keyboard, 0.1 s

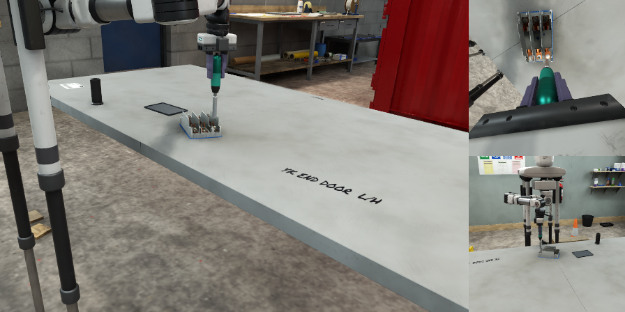R -47 249 1265, -1 100 0, 87 1 49, 30. Base. Camera 1210, 2 38 92, 100 -4 0

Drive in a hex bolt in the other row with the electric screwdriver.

> d1 f6 x30
